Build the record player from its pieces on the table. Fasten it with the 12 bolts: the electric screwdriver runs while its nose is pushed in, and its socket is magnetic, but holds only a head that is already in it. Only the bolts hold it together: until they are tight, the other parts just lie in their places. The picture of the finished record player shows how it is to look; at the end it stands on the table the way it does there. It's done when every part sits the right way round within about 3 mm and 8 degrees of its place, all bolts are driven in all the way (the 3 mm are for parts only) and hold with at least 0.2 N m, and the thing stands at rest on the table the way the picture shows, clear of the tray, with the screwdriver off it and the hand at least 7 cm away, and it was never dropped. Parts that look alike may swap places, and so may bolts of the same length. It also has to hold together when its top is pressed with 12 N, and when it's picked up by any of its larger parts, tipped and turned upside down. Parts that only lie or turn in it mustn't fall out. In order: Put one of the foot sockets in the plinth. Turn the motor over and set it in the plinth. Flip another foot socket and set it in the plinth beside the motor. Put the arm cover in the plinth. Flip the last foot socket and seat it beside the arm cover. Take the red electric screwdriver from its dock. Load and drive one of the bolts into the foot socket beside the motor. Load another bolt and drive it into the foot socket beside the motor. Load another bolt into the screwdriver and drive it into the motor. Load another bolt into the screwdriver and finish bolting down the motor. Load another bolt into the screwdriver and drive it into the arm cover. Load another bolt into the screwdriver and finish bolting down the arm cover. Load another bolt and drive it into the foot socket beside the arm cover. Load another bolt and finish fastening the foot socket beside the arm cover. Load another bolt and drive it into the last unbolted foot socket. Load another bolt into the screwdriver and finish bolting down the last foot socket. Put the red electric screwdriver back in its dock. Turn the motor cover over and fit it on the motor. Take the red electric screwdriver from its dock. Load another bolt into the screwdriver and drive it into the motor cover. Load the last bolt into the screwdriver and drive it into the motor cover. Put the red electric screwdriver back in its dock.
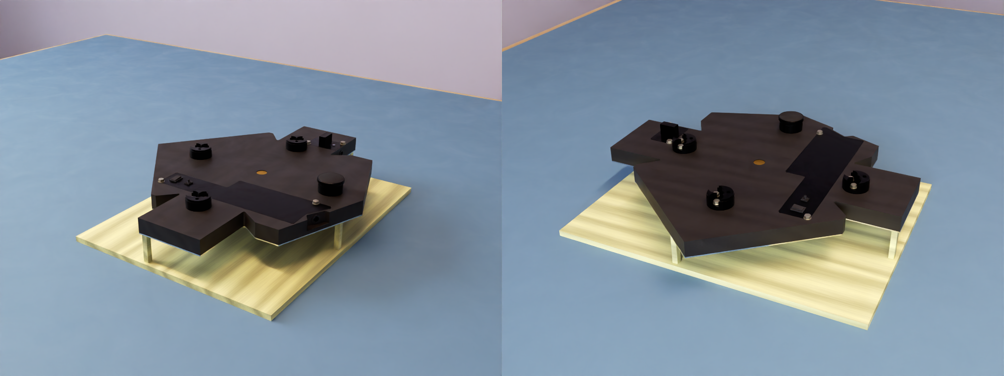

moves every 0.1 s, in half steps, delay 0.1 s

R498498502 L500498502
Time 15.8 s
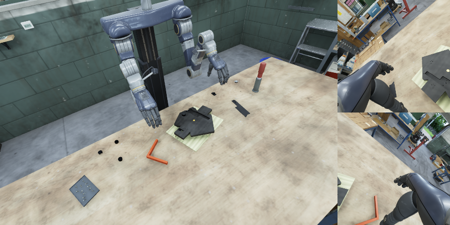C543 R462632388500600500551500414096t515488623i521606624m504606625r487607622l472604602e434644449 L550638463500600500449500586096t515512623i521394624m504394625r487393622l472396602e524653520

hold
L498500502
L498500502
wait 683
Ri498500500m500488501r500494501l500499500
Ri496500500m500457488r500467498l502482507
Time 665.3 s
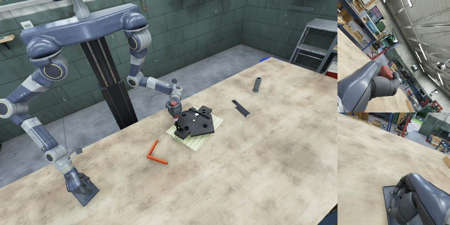C543 R368703338529595509535498406004t518533606i518561608m506543574r490540566l478539559e296605394 L476643406432488428427509568000t536437602i519465572m506466571r491470566l478471563e423640491

hold
hold
Li502491484r499487487
Ll500490484
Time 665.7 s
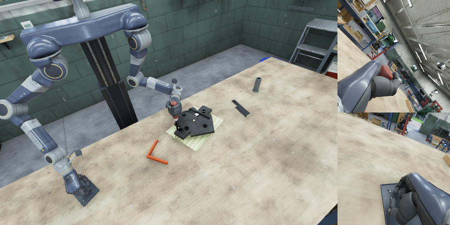C543 R367704337528595509534498406004t518533606i518561608m506543574r490540566l478539559e297605394 L476643406431487428427509568000t536437602i519465572m506466571r491470566l478471563e423640491

Lm500488486
hold
hold
Ll500490484
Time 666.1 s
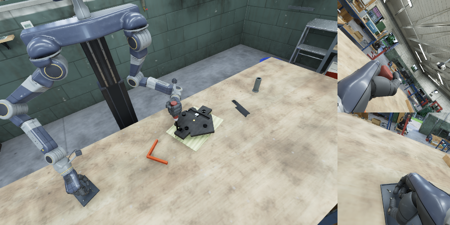C543 R367704337528595509534498406004t518533606i518561608m506543574r490540566l478539559e297605394 L476643406432487428427509568000t536437602i520465572m506467571r491470566l478471563e423640491

hold
hold
Lm499488487
hold
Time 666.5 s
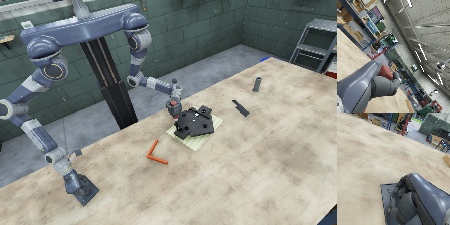C543 R367704337528595509534498406004t518533606i518561608m506543574r490540566l478539559e297605394 L476643406432487428427509568000t536437602i520465572m506467571r491470566l478471563e423640491

hold
hold
hold
hold
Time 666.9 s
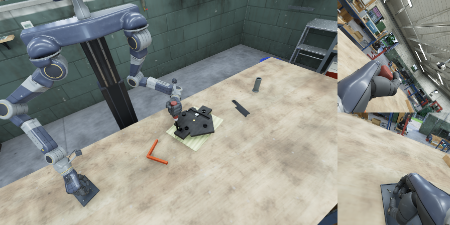C543 R367704337528595509534498406004t518533606i518561608m506543574r490540566l478539559e297605394 L476643406431487428427509568000t536437602i520465572m505467571r491470566l478470563e423640491

hold
hold
R502502502 Lm500488487
R500506500
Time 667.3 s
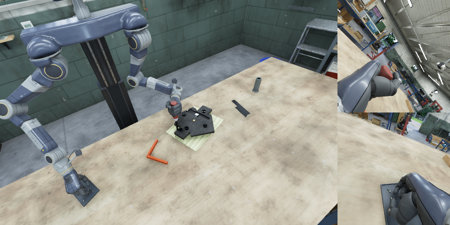C543 R367704337528595509534498406004t518533606i518561608m506543574r490540566l478539559e297606394 L476643406431487428427509568000t536437602i520465572m505467571r491470566l478470563e423640491

R499510496
R497514496
R497514496
R500510498
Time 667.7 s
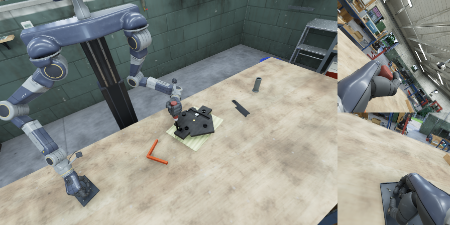C543 R367707336528595509534498406004t518533606i518561608m506543574r490540566l478539559e298607393 L476643406431487428427509568000t536437602i520465572m505467571r491470566l478471563e423640491

R502504500
hold
hold
hold
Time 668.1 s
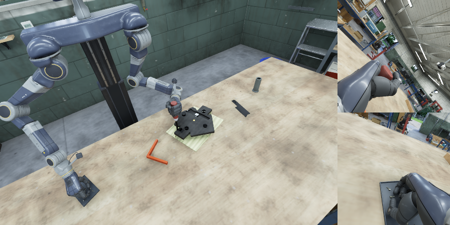C543 R367707336528595509534498406004t518533606i518561608m506543574r490540566l478539559e298607393 L476643406431487428427509568000t536437602i520465572m505467571r491470566l478470563e423640491

Lr498487488
hold
hold
R502502502 Lr499487488
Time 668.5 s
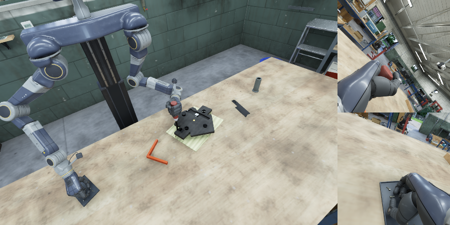C543 R367707336528595509534498406004t518533606i518561608m506543574r490540566l478539559e298607393 L476643406431487428427509568000t536437602i520465572m505467571r491470566l478470563e423640491

hold
R502504502
hold
R502506502t500499501
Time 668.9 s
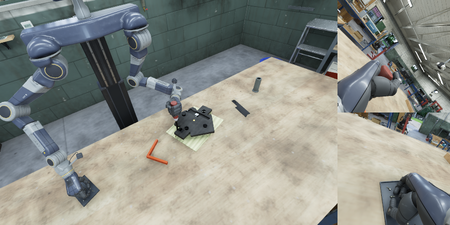C543 R367708336529595509534498406004t518533606i518561608m506543574r490540566l478539559e298608393 L476643406431487428427509568000t536437602i520465572m505467571r491470566l478470563e423640491

hold
R502504502i500501500
R502504502500500502500t500500502i500499501
Rt500504501i501496500
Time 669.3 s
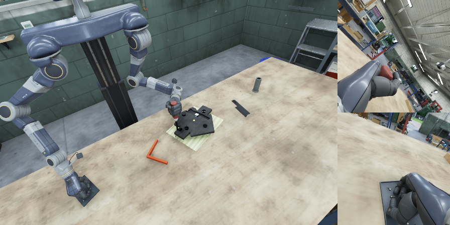C543 R367708336528596509534498406004t518534605i518561607m506543574r490540566l478539559e299608393 L476643406431487428427509568000t536437602i520465572m505467571r491470566l478470563e423640490

Ll500490485
R502504502i501495500
Ri500495500 Lm500487488
Rt499501501
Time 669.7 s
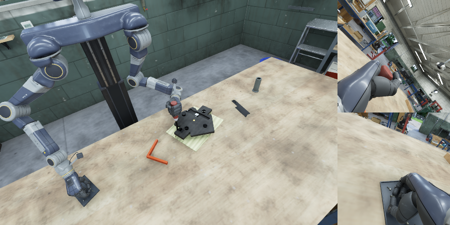C543 R367708336528596509534498406000t518537606i519555608m506543574r490540566l478539559e299608393 L476643406431487428427509568000t536437602i520465572m505466571r491470566l479470563e423640491

Rt499496501i500496500
Rt499500499i500498499
R502506502t500503498i501496498m500500497r500500497l501501498 Lm500488487
hold
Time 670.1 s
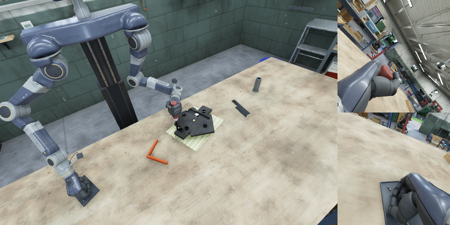C543 R367708336528596509534498406000t518538605i519552607m506543573r490540566l479539559e299608393 L476643406431487428427509568000t536437602i520465572m505466572r491470566l479470563e423640491

Rm500500497r500500497l501501497
Ri500497499m500500497r500500497 Lm500489486
Rt500503500m500500497r500500497l500500498
Rm500500497r500500497l500500498 Lm500489485
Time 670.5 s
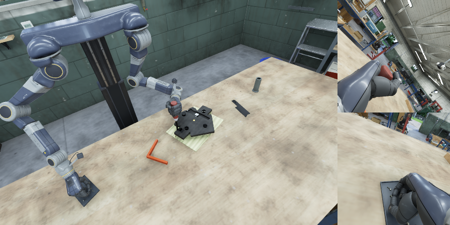C543 R367708336528596508534498406000t518538605i519551607m506543569r490540562l479540556e299608393 L476643406431487428427509568000t536437602i520465572m505466572r491470566l479470563e423640491

Rm500500497r500500497l500500498
R500502502t500503499m500500497l500501498 Lr498487487
R500496502m500500497r500501497l500501498
R500490502m500500497l500501498
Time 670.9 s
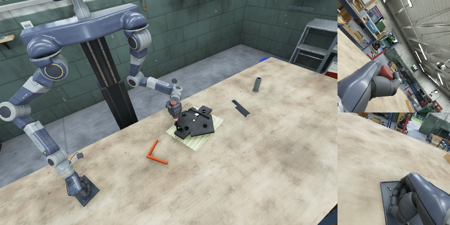C543 R367708336528596509534499406000t518538605i519551607m506544565r491540559l479541553e298608393 L476643406431487428427509568000t536437602i520465572m506467571r491470566l479470563e423640491

R502484502t501504499i501496498m500501498l500501498
R502486502r499501499 Ll500491484
R502492500m500501499l500501499
Rt500504498r499501499
